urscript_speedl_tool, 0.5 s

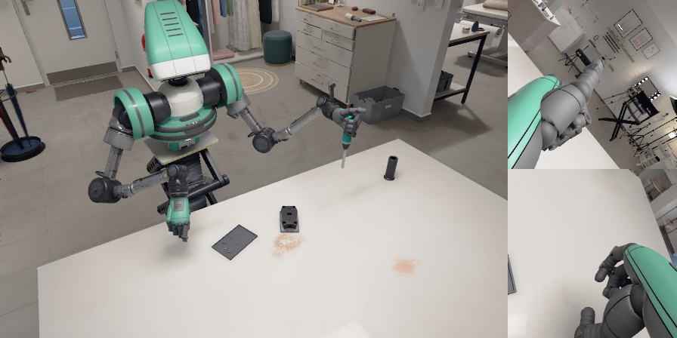R -266 892 881, -1 100 -4, 6 -4 -100, 21, tips 17 22 107, 16 73 108, 6 44 74, -9 40 66, -21 39 59. L 297 602 1083, -33 0 -94, -94 1 33, 0, tips 65 -95 80, 22 -39 70, 5 -37 70, -11 -34 68, -28 -40 73. Base. Camera 1738, -2 58 82, 100 4 0

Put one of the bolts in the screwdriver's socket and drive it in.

speedl(in_tool([0.208, -0.093, 0.041, 0.00, 0.03, -0.23]), a=5) # right
rq_move(249) # right
set_thumb([0.000, 0.018, 0.000]) # right
set_index([0.003, -0.021, 0.001]) # right
set_middle([0.000, 0.000, 0.000]) # right
set_ring([0.000, 0.000, 0.000]) # right
set_little([0.000, 0.000, 0.000]) # right
speedl(in_tool([-0.031, 0.164, 0.152, -0.28, -0.01, 0.02]), a=5) # left
rq_move(255) # left
set_thumb([0.000, 0.000, 0.000]) # left
set_index([0.000, 0.000, 0.000]) # left
set_middle([0.000, 0.000, 0.000]) # left
set_ring([0.000, 0.000, 0.000]) # left
set_little([0.000, 0.000, 0.000]) # left
set_base([0.000, 0.000, 0.000])
